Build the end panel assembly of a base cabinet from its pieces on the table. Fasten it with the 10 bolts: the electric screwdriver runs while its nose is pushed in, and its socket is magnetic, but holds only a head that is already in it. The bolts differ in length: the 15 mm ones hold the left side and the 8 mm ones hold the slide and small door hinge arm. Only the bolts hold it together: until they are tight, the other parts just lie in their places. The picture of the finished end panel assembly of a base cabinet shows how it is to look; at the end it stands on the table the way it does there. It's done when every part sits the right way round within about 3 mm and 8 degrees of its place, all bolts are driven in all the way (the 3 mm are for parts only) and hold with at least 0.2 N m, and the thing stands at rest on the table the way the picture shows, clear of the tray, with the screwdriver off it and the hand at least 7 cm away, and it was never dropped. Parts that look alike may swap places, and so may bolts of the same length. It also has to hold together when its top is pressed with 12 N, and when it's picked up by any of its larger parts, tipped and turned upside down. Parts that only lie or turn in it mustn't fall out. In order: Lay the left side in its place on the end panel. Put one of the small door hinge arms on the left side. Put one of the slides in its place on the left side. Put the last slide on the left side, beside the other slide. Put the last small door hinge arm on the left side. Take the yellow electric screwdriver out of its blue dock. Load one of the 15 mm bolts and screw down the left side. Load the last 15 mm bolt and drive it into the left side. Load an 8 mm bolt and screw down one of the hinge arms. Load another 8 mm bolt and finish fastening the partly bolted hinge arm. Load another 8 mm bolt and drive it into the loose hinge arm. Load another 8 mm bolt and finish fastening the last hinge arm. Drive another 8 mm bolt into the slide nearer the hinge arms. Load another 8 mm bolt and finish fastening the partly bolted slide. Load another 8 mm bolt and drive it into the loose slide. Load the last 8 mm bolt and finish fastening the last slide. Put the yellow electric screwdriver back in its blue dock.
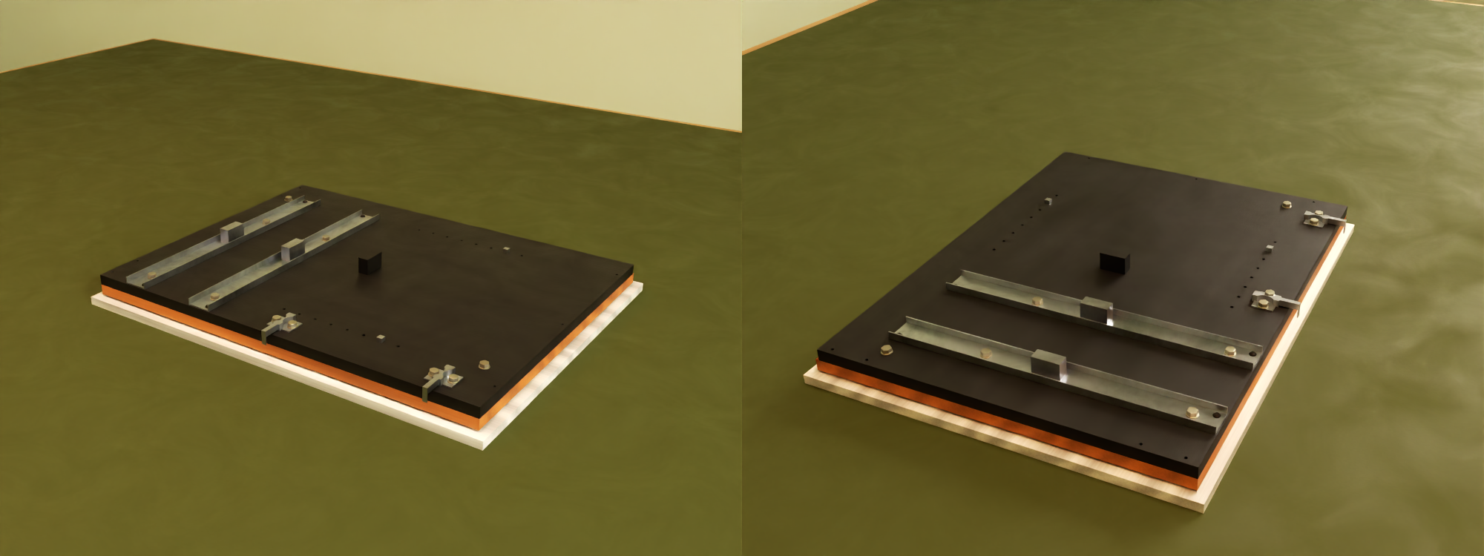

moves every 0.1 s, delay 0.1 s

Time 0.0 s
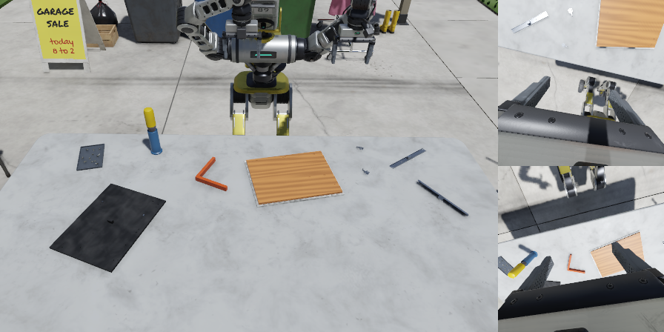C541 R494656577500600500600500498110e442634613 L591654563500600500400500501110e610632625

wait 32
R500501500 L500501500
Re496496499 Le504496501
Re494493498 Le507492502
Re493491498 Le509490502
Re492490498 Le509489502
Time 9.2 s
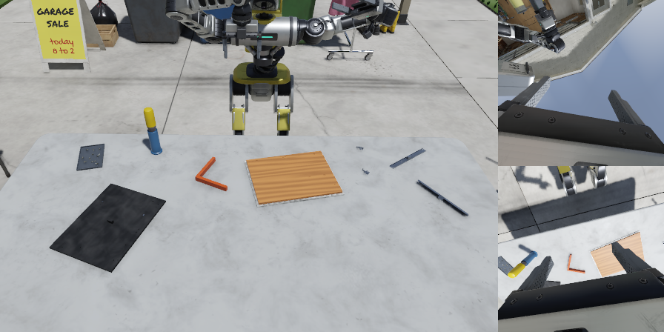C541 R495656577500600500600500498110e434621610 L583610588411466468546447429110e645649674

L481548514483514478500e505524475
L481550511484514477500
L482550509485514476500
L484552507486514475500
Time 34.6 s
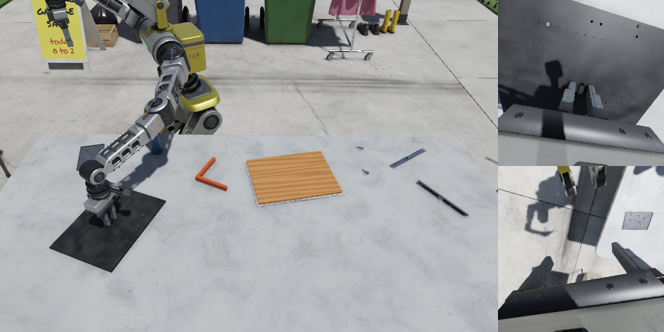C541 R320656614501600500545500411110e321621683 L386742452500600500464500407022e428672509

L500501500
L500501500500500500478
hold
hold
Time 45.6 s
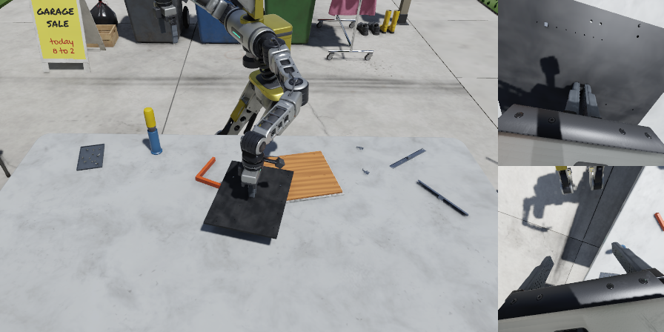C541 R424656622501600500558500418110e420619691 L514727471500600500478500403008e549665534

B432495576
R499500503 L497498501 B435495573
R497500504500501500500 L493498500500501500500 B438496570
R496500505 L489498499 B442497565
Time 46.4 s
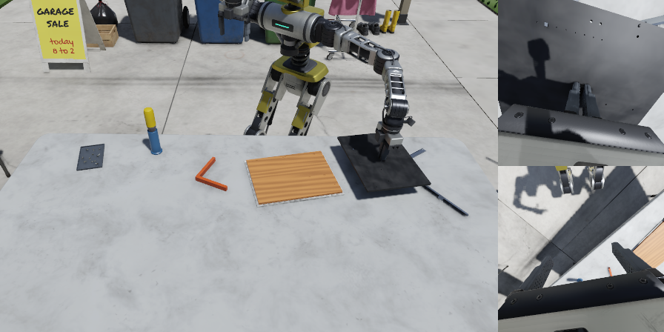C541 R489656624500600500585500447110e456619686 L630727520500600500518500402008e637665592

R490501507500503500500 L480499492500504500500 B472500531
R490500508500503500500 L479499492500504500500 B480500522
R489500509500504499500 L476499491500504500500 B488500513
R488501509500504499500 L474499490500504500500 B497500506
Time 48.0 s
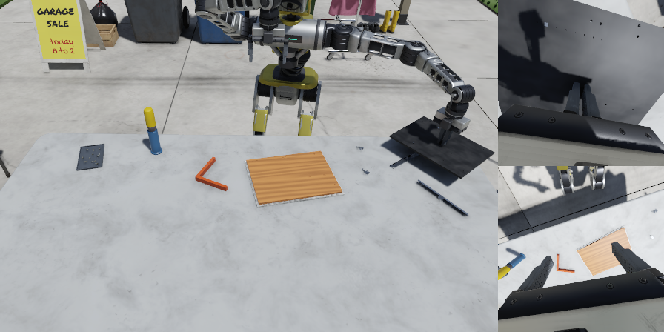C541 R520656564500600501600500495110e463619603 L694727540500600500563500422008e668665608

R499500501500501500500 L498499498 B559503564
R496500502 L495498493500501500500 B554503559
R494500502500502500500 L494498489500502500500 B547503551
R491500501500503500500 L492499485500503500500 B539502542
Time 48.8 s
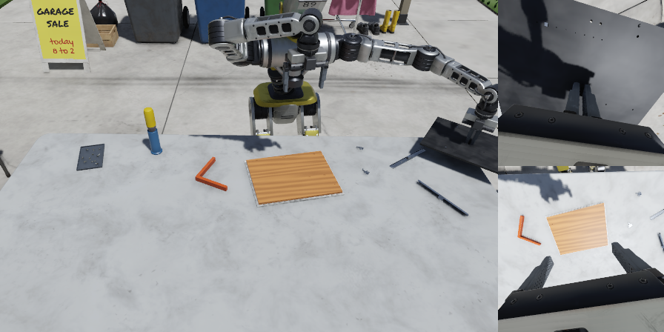C541 R545656520500600501598500520110e479620541 L719727539500600500580500440008e676666598

R486500502500504499500e486500505 L488498477500505500500
R491500502500502500500 L492497486
R496499501 L496500494
hold
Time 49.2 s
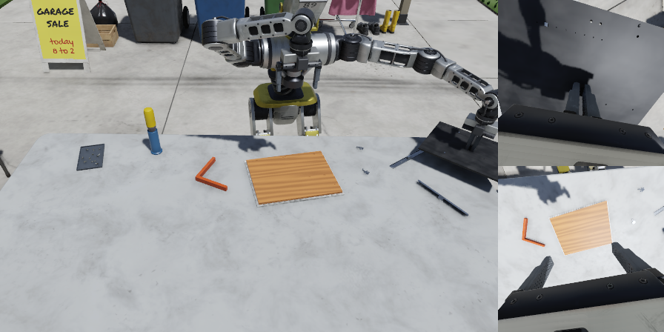C541 R539656520500600500599500514110e473620542 L714727530500600500576500436008e674665590

R499500500500501500500
L500498500
R500500500 L500498499
hold
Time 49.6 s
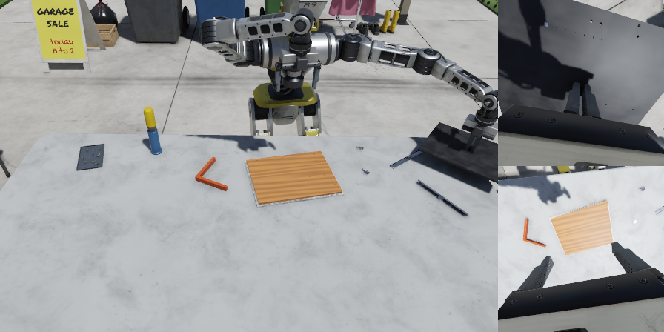C541 R539656520500600500599500513110e473620542 L714727530500600500577500436008e674665589

L500499500
hold
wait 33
R500500501
R500502503499501500500
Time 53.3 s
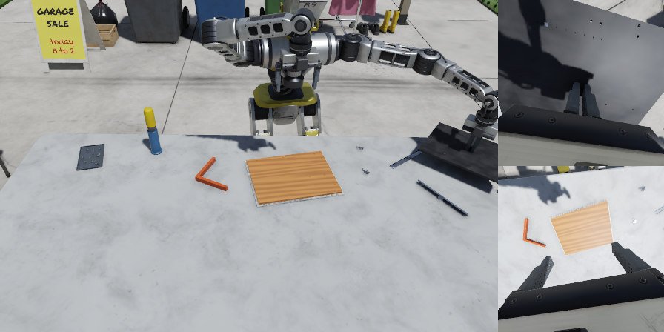C541 R539656520500600500599500513110e473620542 L714727529500600500577500436008e674665589

R502505507497503501460
R506511516492506502460
R510518523488508503460
R512524527486510503460
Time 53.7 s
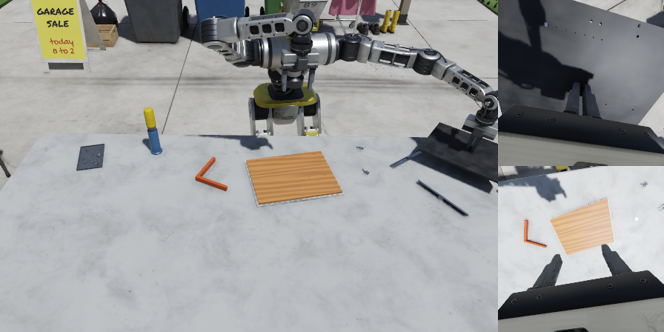C541 R541660525498600492600503507056e473618544 L714727529500600500577500436008e674665589

R512529528485511502460
R513531528484511502477e521483509
R515532529484511501500
R515534531484511500500
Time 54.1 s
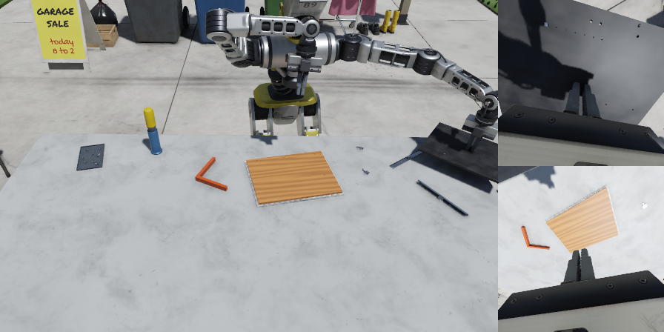C541 R546671535492596472599506491004e479613546 L714727529500600500577500436008e674665589

R513536531484510500500
R511535529487509499500
R510531525490507499500e548492514
R506520515494504499500
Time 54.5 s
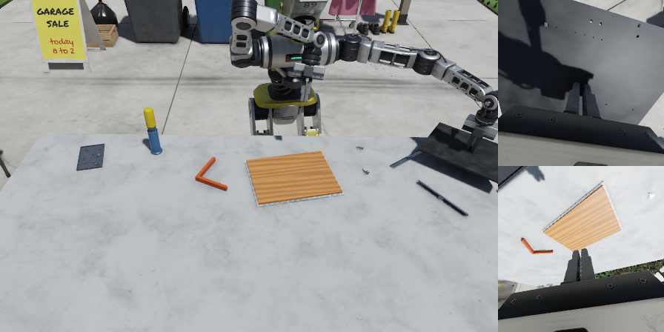C541 R552686548486587452597503476004e500606552 L714727529500600500577500436008e674665589

R503510507
hold
hold
hold
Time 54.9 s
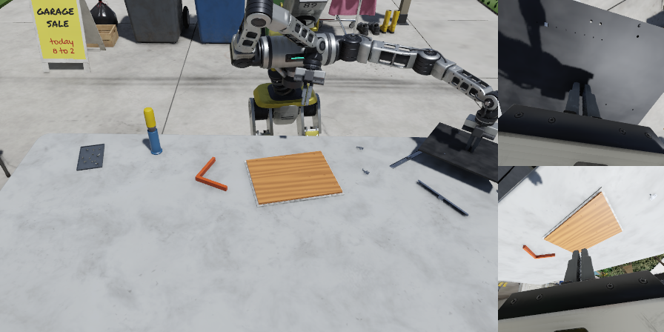C541 R554692553484584448596500472004e509605555 L714727529500600500576500436008e674665589

hold
hold
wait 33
L497498500
L493498500500499500500
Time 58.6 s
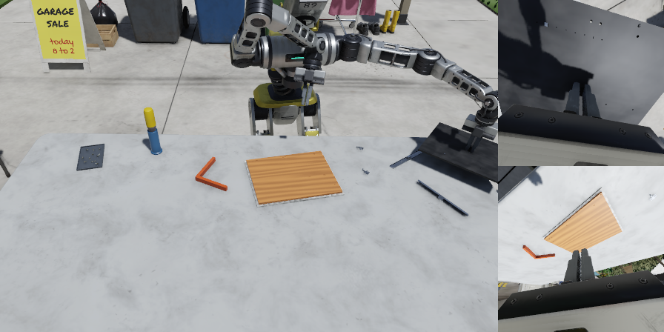C541 R554692553485584448596500472004e509605554 L714727529500600500577500436008e674665590

L481496498500497500500
L467495496500495500500
L457494495500494500500
L452494495500493500500
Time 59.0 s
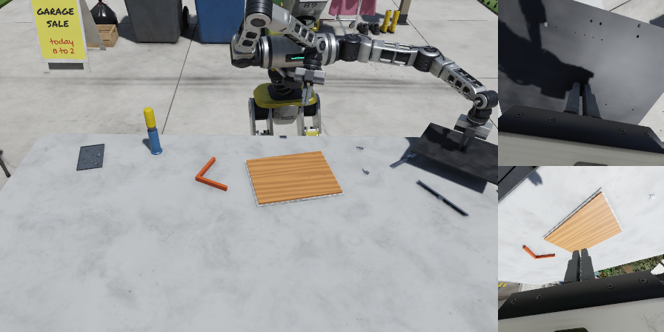C541 R554692553485584448596500472004e509605554 L704726528500600500580500440008e675664594

L449494494500492501500
L448495493500492501500
L447495493500492500500
L448494495500492500500
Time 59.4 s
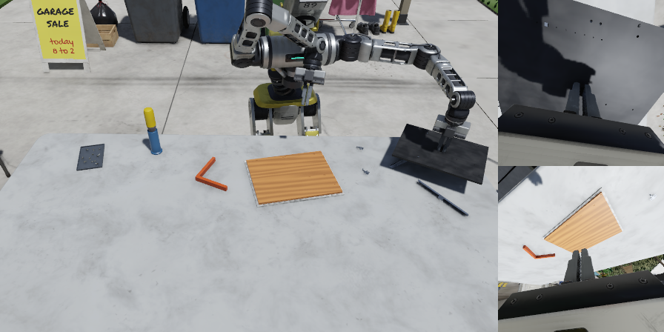C541 R554692553485584448596500472004e509605554 L679724525501600500588499452008e676664597

L448494495500492501500e498496491
L447496494500493501500
L447497494500493500500
L449497495501492500500
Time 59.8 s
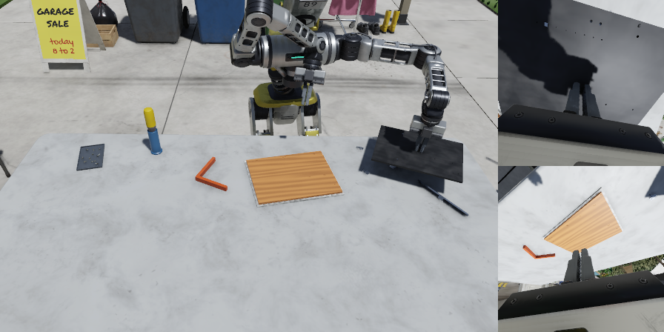C541 R554692553485584448596500472004e509605554 L658723523500600499592500461008e675663594

L450496495501492500500
L450496494500492500500e490497476
L449497494499492501500
L448498495500493501500
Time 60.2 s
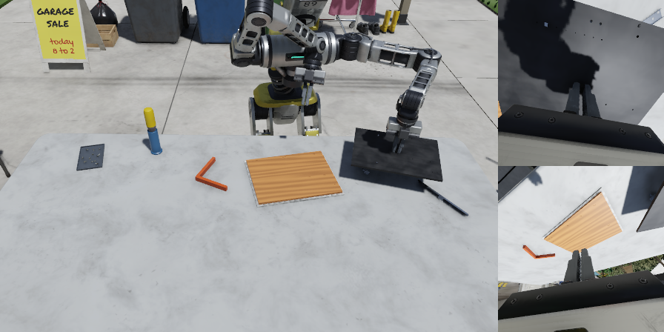C541 R554692553485584448596500472004e509605554 L636721520501600500597499474008e672663584

L448499495500493500500
L448498494500492500500e479498468
L447498495500492500500
L446499496500492500500
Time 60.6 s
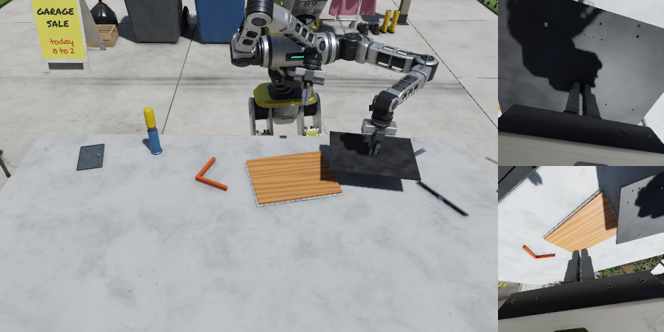C541 R554692553485584448596500472004e509605554 L613721517501600500599499486008e664663571

L447501495500492501500
L449503493500492501500
L450504492500493500500
L450504493500493500500e462500474
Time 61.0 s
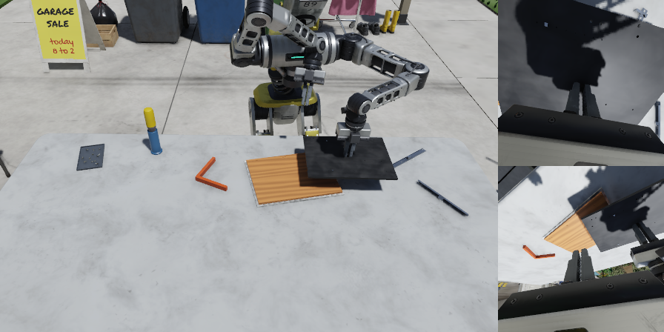C541 R554692553485584448596500472004e509605554 L587723514500600500600500500008e647664554

L450504494499492500500
L451503495499492500500
L450504496500493501500
L449505496500493501500
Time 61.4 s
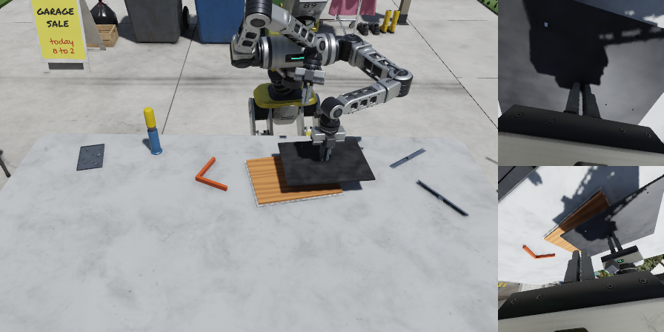C541 R554692553485584448596500472004e508606555 L568725512501600500599499511008e633665547

L449505495500494500500
L452505495500496500500
L464508496499498500500
L479513497499499500500
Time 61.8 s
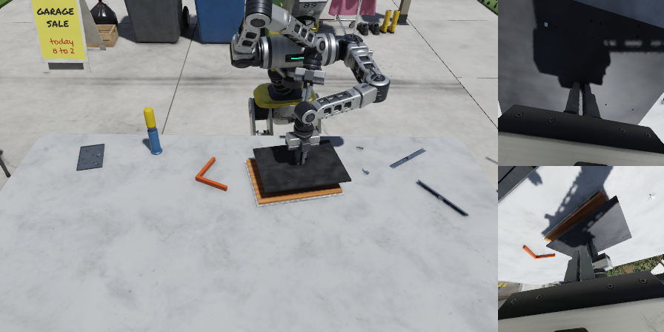C541 R554692553485584448596500472004e508606555 L546728510500600500598499519008e612667541

L491515498
L497515499500500501500
L499511500
L501506501
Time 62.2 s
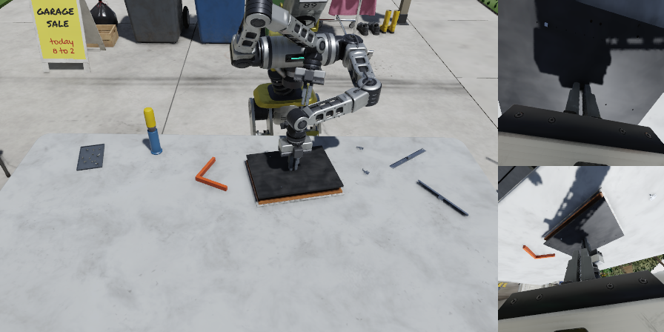C541 R554692553485584448596500472004e508606554 L542735509500600500598500519008e606670541

hold
hold
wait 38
L500500500
L499502500
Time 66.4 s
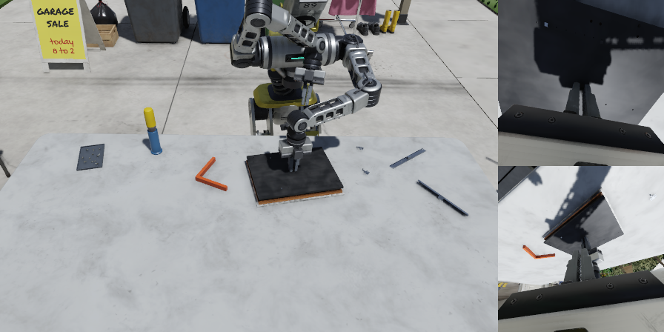C541 R554692553485584448596500472004e508606554 L542736509500600500598500519008e606671541

L499504501
L498505501
L499505501
L500504501
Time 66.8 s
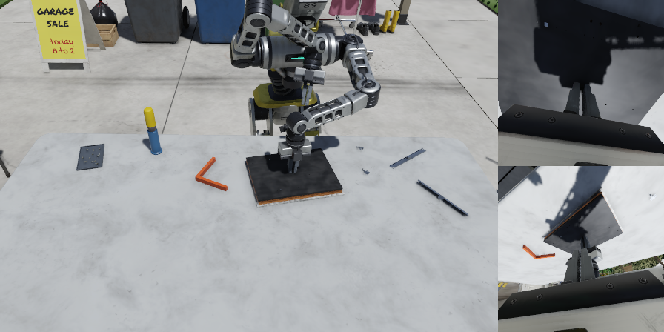C541 R554692553485584448596500472004e508606554 L542738509500600500598500519008e606673541

L500503500
L500502500
L500502500
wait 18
L501501500
L501499500
L500497500
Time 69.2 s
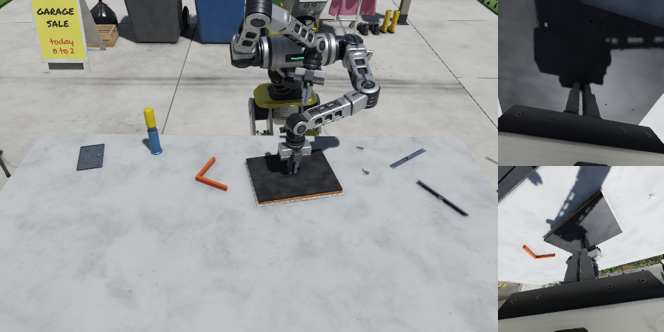C541 R554692553485584448596500472004e508606554 L542739509500600500598500519008e606673541

L499495500
L499494500
L499495500
hold
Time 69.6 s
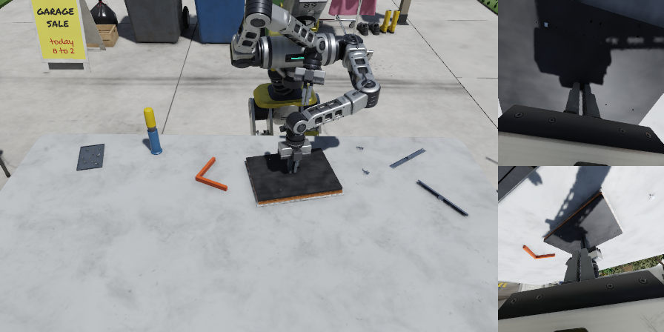C541 R554692553485584448596500472004e508606555 L542737509500600500598500519008e606672541

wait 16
L501500500
hold
L501501500
L501502500
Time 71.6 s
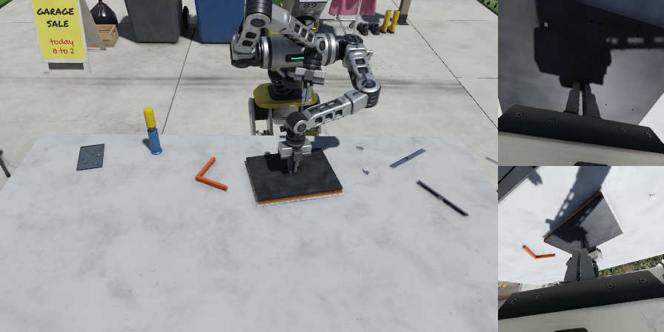C541 R554692553485584448596500472004e508606554 L542737509500600500598500519008e606672541

L501503500
L500503500
L500503499
L500502499501500500500
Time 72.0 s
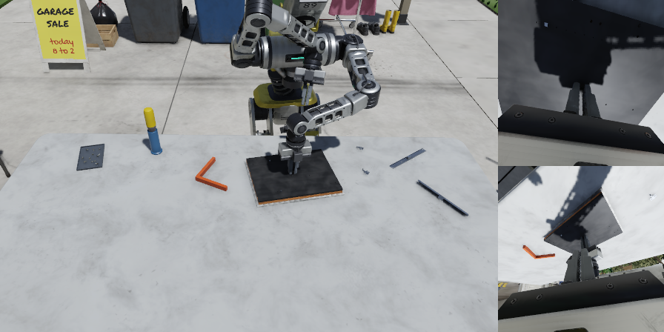C541 R554692553485584448596500472004e508606554 L542739509500600500598500519008e606673541

hold
hold
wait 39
L500503500500500500516
hold
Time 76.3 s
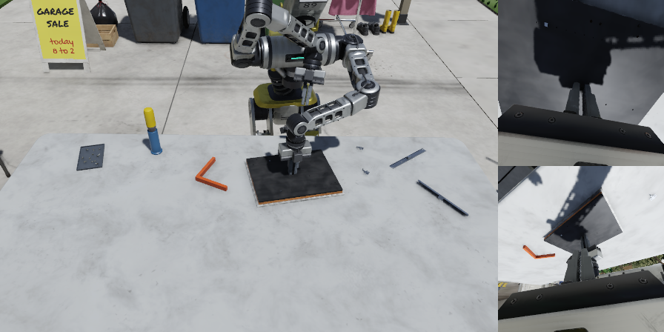C541 R554692553485584448596500472004e508606554 L542739509500600500598500519008e606673541

hold
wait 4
L500500499
L500498499
L500492500
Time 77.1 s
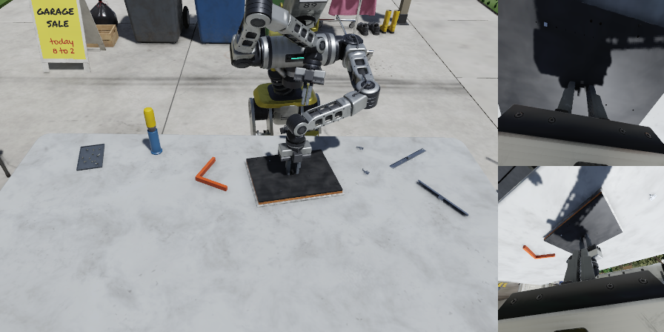C541 R554692553485584448596500472004e508606554 L542739509500600500598500519024e606673541

L500484501500500500487
L505478501500502500500
L512475502500504500500
L525479505500509500500
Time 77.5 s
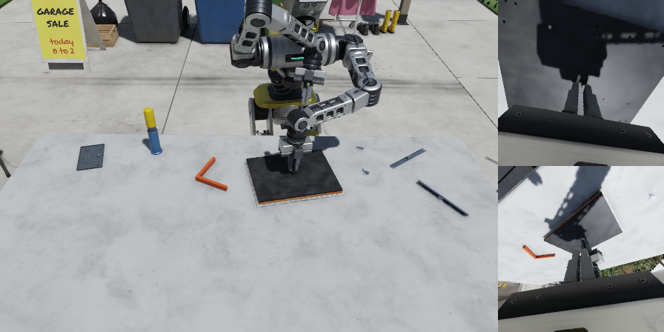C541 R554692553485584448596500472004e508606554 L543733509500600500598500518011e607670541

L540487508500515500500
L548493508501518500500
L549494507501519500500
L551496507500520500500
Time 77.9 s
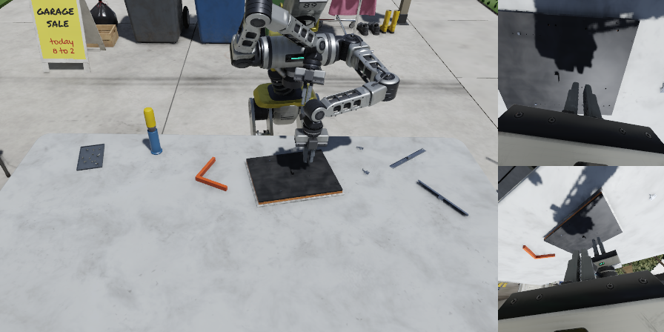C541 R554692553485584448596500472004e508606554 L561726513500600500600500495011e629666545

L554499508500521500500
L553504508501521499500
L549508508501520499500
L548511509500519500500
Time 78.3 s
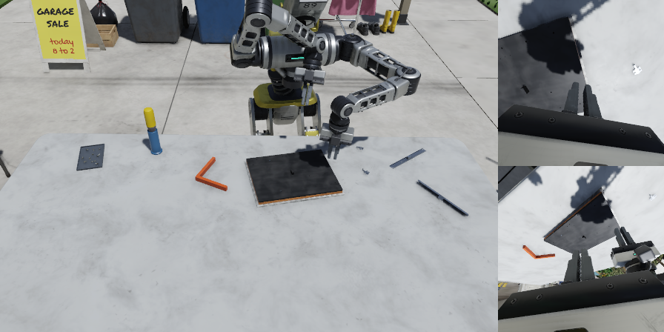C541 R554692553485584448596500472004e508606554 L584726516500600500593500464011e648666555

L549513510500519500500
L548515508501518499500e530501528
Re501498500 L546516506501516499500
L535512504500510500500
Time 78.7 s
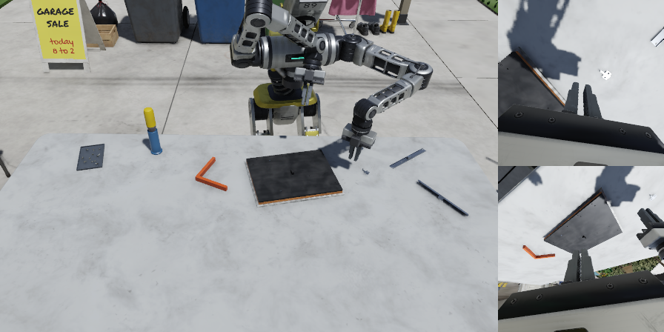C541 R554692553485584448596500472004e508606555 L603731520500600500581500442011e659667565

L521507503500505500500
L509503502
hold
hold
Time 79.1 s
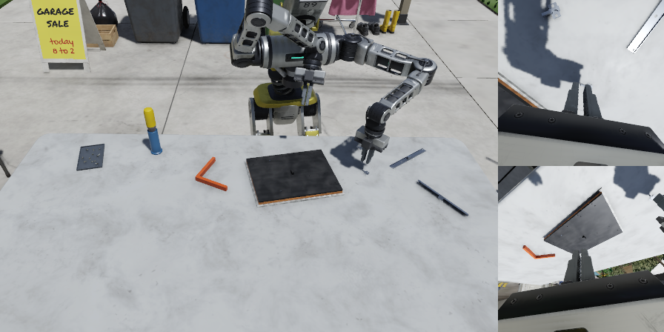C541 R554692553485584448596500472004e509605555 L613735521500600500575500434011e664667571

R500500500 L500500500
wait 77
L500499499
L500498499
L499496497500504500500
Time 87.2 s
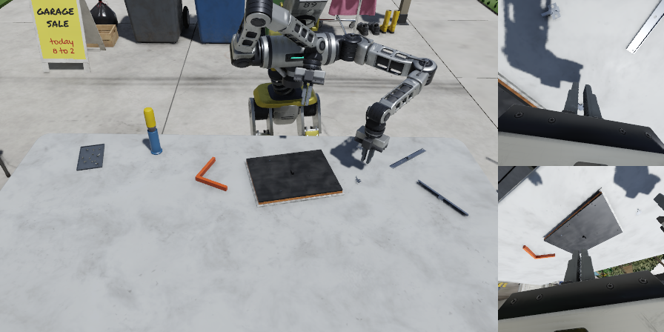C541 R554692553485584448596500472004e509605555 L614735521500600500575500434011e664667571

L496493493500512500500
L492494487500521500500
L489499481500532500500
L488503479500535500500
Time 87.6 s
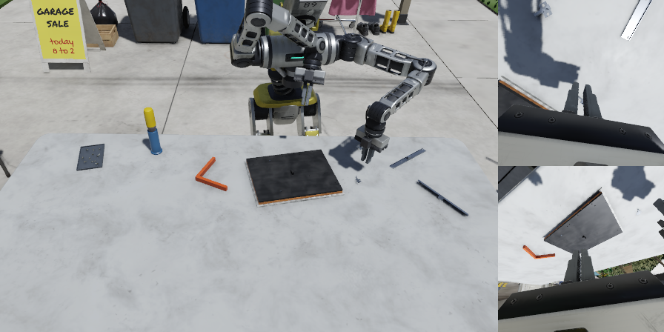C541 R554692553485584448596500472004e509605555 L612732518500600500562500422011e662666568

L489506480500532500500
L491506485500523500500
L495504491499512500500
L498502496499505500500
